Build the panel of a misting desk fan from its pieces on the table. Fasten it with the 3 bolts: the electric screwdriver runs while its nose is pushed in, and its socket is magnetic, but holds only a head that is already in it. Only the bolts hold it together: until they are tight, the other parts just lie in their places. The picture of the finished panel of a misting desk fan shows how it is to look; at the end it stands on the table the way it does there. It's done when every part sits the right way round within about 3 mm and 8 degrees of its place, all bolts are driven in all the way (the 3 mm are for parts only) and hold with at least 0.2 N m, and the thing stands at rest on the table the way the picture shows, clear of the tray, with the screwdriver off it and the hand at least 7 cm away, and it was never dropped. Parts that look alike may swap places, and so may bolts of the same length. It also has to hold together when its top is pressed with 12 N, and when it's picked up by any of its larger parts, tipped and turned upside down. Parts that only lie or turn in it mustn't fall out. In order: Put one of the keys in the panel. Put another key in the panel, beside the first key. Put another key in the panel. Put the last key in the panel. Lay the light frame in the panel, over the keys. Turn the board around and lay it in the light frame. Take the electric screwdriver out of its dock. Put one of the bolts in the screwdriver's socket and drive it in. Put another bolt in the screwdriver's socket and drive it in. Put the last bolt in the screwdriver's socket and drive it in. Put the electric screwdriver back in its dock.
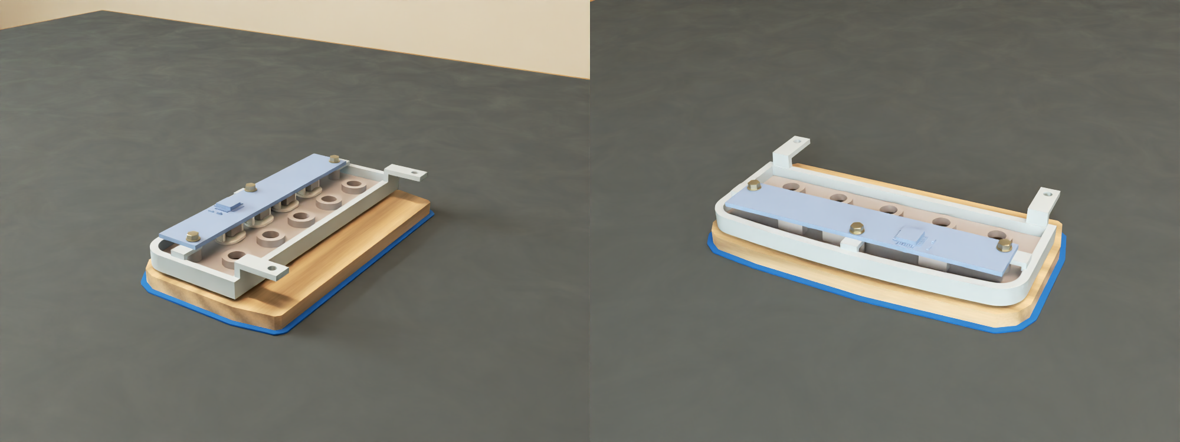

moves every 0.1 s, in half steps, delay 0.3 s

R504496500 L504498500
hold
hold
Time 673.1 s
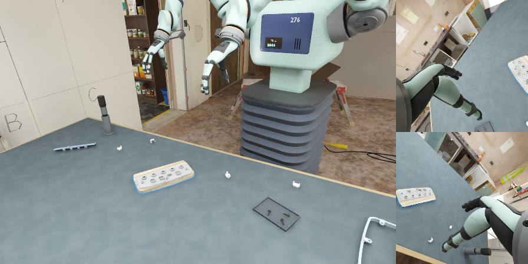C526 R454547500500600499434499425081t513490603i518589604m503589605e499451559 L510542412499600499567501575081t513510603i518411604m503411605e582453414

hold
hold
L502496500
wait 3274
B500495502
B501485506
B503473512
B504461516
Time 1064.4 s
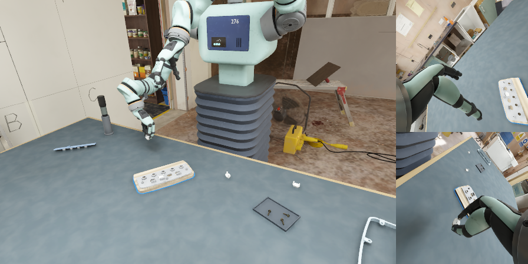C526 R443609473489599512570517430009t513524604i513554605m506537554e443573553 L475542431499600499553501585081t513510603i518411604m503411605e546453446

R507496469504536502500e521508472
R507498469502536502500
R507498471502534502500
R509496471504534502500
R509494471504534502500
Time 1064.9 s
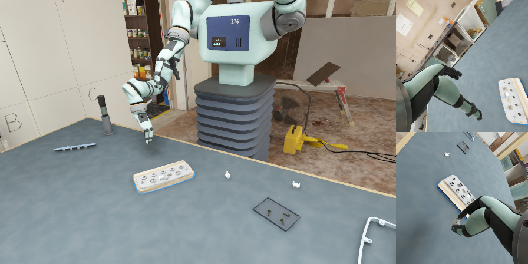C526 R444609464492598519542521412009t513524604i513554605m506537554e447575546 L475542431499600499553501585081t513510603i518411604m503411605e546453446

R507496471504534502500
R507496469504536502500
R507498469504536502500
R507502469504534502500
R507506471504534500500
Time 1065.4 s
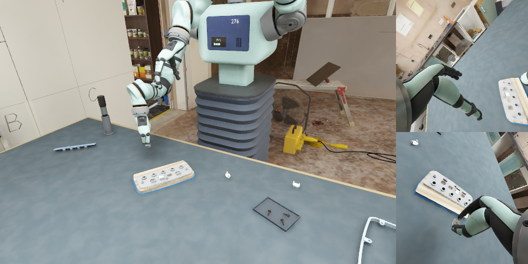C526 R445609455498597525510525404009t513524604i513554605m506537554e452575539 L475542431499600499553501585081t513510603i518411604m503411605e546453446

R507506471502534500500e503492470
R507508471502534500500e491486471
R507508471504536500500e489484469
R507506471504536500500e492482467
R505506470502534500500e494480465
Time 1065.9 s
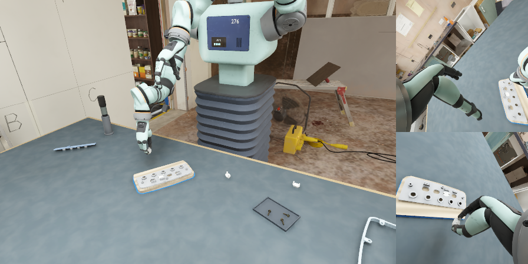C526 R447611446507596528478529407009t513524604i513554605m506537554e456574529 L475542431499600499553501585081t513510603i518411604m503411605e546453446

R505506470502534498500e496478465
R507506473502534498500e496478463
R507506473502534498500e496476461
R507506471502536498500e500474460
R507506471502536498500
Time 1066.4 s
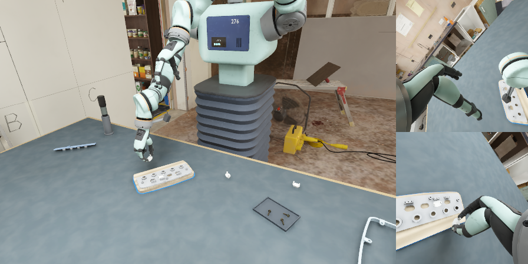C526 R448614438517594528448533421009t513524604i513554605m506537554e454569520 L475542431499600499553501585081t513510603i518411604m503411605e546453446

R505508472502534498500
R507510475502534496500
R507510475502534496500
R506512479500528498500
R504516482500522500500
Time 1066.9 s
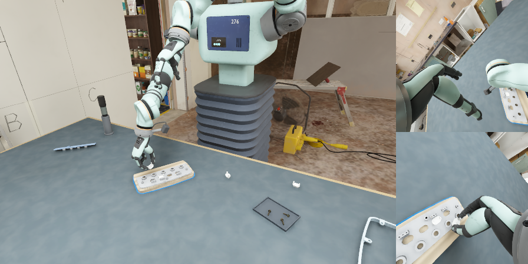C526 R450617429528593523426537444009t513524604i513554605m506537554e456563509 L475542431499600499553501585081t513510603i518411604m503411605e546453446

R503516488500514500500
R502512496500508500500
R502506500
hold
hold
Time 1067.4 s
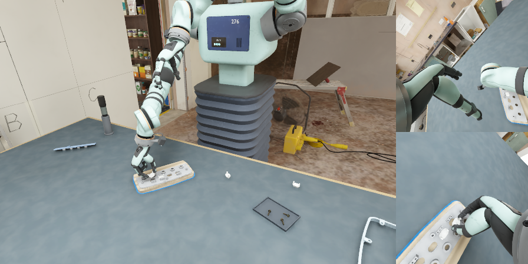C526 R451622424535592518416539462009t513524604i513554605m506537554e461557499 L475542431499600499553501585081t513510603i518411604m503411605e546453446

hold
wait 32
R502500504498500502500
R502506504498498504500
R502510504497498506500
R502508502
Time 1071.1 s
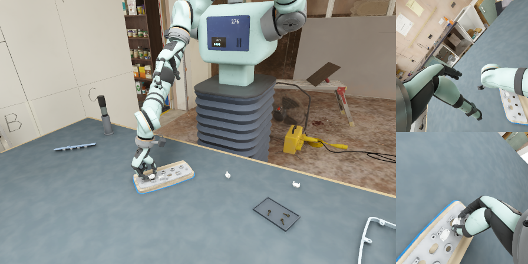C526 R451623424535592517416539462009t513524604i513554605m506537554e461556498 L475542431499600499553501585081t513510603i518411604m503411605e546453446

R500504502
R500502502
R500500502
R498498502
hold
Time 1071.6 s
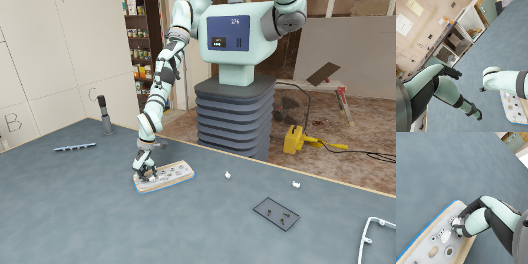C526 R450626424532593516415536461009t513524604i513554605m506537554e462557499 L475542431499600499553501585081t513510603i518411604m503411605e546453446

R500498502498500504500i500495499
R502498502495500511500
R504496504492500517500
R506498505490500519500
R508498505490500519500
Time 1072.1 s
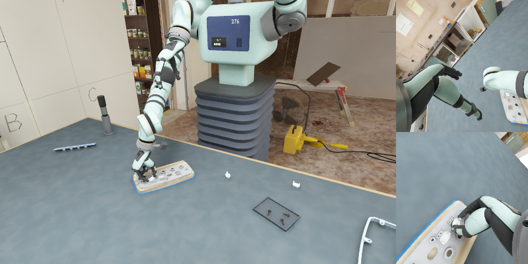C526 R450626424531594515415535461009t513524604i513553605m506537554e462557499 L475542431499600499553501585081t513510603i518411604m503411605e546453446

R505498507490500519500
R503500506492500517500t501508498
R504500504495500511500e498502504
hold
hold
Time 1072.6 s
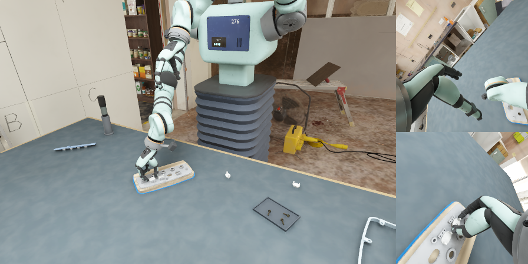C526 R451626425514599507410516458009t513523604i513554605m506537554e463563505 L475542431499600499553501585081t513510603i518411604m503411605e546453446

hold
hold
hold
Rt500507498
hold
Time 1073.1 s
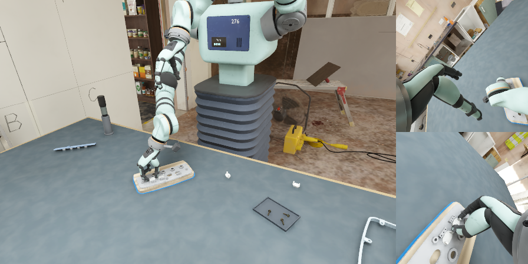C526 R451626425509599505410510458009t513524604i513554605m506537554e463563505 L475542431499600499553501585081t513510603i518411604m503411605e546453446

hold
hold
hold
hold
hold
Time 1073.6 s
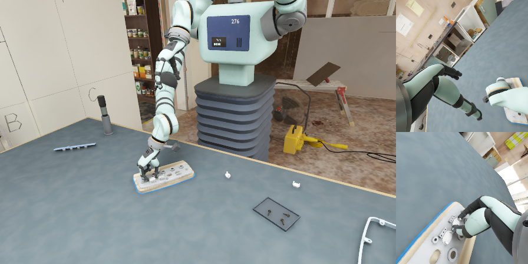C526 R451626425509599505410510458009t513524604i513554605m506537554e463563505 L475542431499600499553501585081t513510603i518411604m503411605e546453446

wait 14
Ri501495499
hold
hold
hold
hold
hold
hold
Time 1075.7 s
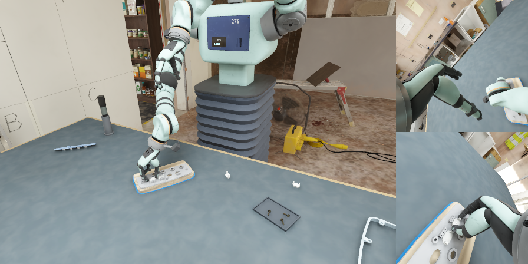C526 R451626425509599505410510458009t513524604i513554605m506537554e463563505 L475542431499600499553501585081t513510603i518411604m503411605e546453446

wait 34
Li499500500m500507500
Li497500500m500525495
Li496500500m501545478
Li496500500m502544461
Li498500500m500526464
Lm500508482
Lm501502492
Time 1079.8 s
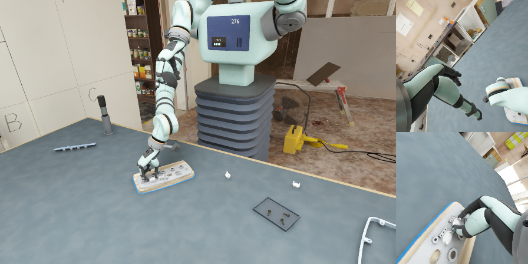C526 R451626425509599505410510458009t513524604i513554605m506537554e463563505 L475542431499600499553501585069t513510603i515411604m505447593e546453446

hold
Rt500507499
Lm500500499
hold
hold
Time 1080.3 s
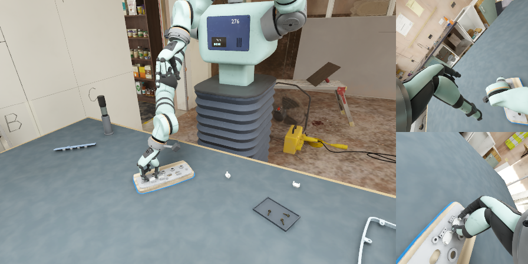C526 R451626425509599505410510458009t513524604i513554605m506537554e463563505 L475542431499600499553501585061t513511603i513411604m505464563e546453446

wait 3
Rt500507498 Lt500499500i499501500
Rt500503499i500498499 L502498502500502500500t500497501i499503501m500500499
Rt500499500i500501500 L506500501500504498500t500489503i500511503m500500498
R500496500t500499500 L512504499502506496500t500496501i500504501m500499500
R500494500t500498500i500502500 L516508500504510496500i500501500m500500501
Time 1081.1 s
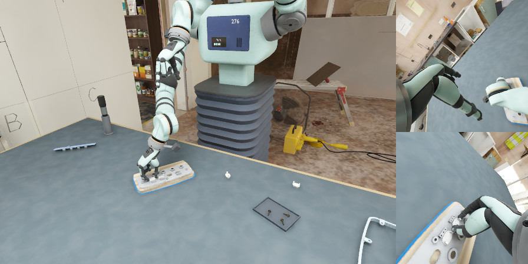C526 R451626425509599505410510458009t512523604i513554605m506537554e463563505 L475542431499600499553501585060t513510603i513412604m505464563e546453446

R500484500t500498500i500503500 L518512498505512494500t500498499i500501499m500500501
R500474502502502500500 L520514498507514493500t500496500i500504500
R495462511m500500502 L520514498507516493500t500490500i500510500
R485452523i500501500m500500505 L520514498507516493500t500495501i500506501
R474446539498502502500t501500500 L520514498507514493500t500484500i500516500m500500498
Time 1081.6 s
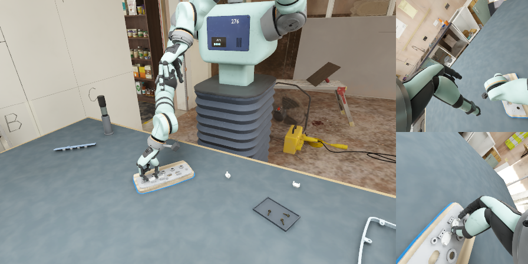C526 R451625424509599505410511458013t512521604i513556605m506537554e462563505 L478545430503600502559497581051t513504605i513418605m505463563e549454442

R459446558i500501500m500500505 L522514498505514492500t501473497i502526497m500500497
R450448567500502502500e459522560 L528520499507520493500t501472495i502527495
R446448569500504502500 L536528498511526491500t503465487i504533486m500500497
R446448571500504502500m499500502 L547536493513532491500t499508501i498490502m500500502
R446448573500502504500e469510559 L557546490515540492500
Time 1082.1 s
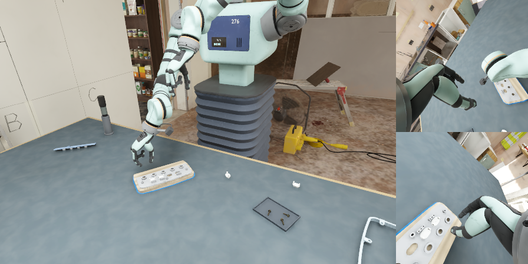C526 R445613433509600504409510460015t513520604i513558605m506537559e458568516 L484550429511599507569487571023t513486605i513438606m505463561e554458436

R446448573500502504500 L568554489515546494500m500500502
R444448570500504502500 L572556488517548496500m500500501
R442448570500504502500e475500548 L574556488516546498500i500498500m500500501
R442448570500504504500 L576558490514544502500
R442448572 L577558492513542506500
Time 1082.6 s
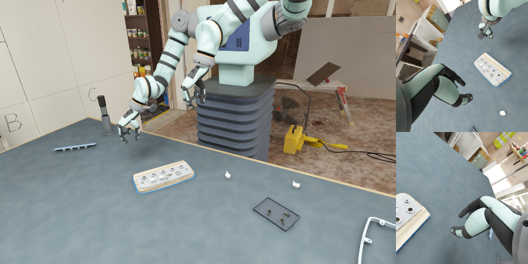C526 R429599452506600502408507462015t513520604i513558605m505536562e449573533 L498562427522597513587474541016t513480604i513440606m505463561e568469424

R444450572500502502500 L579558491511540507500
R446448573500504502500e477490544 L579560491509538511500
R448444573500504504500 L578558490507536513500
R450440573 L577556492505534513500
R450442571500504502500 L577554492505532513500
